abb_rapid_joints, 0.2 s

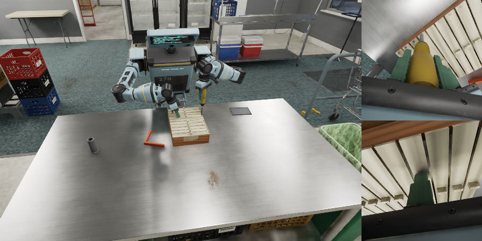R joints 107 24 -79 106 -98 79 -10, 464 6 852, 1 34 -94, -100 0 -2, 0. L joints 116 37 -63 111 -85 114 114, 462 169 984, 0 0 -100, 65 -76 0, 37. Torso joints 347. Base. Camera 1625 -145 1681, -79 11 -60, 14 99 0
T_ROB_R: MoveAbsJ [107.4,24.1,-79.1,106.3,-97.7,78.6,-10.1], vmax, fine, tool0;
T_ROB_R: g_MoveTo 0.0;
T_ROB_L: MoveAbsJ [115.9,36.9,-62.9,111.0,-85.5,113.9,114.2], vmax, fine, tool0;
T_ROB_L: g_MoveTo 37.0;
Set_torso [346.7];
Set_base [0.0,0.0,0.0];

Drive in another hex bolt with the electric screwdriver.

T_ROB_R: MoveAbsJ [107.5,23.7,-79.2,105.9,-97.4,79.1,-10.2], vmax, fine, tool0;
T_ROB_L: MoveAbsJ [119.0,37.5,-65.3,110.6,-83.5,112.6,114.2], vmax, fine, tool0;
T_ROB_L: g_MoveTo 27.1;
Set_torso [344.4];
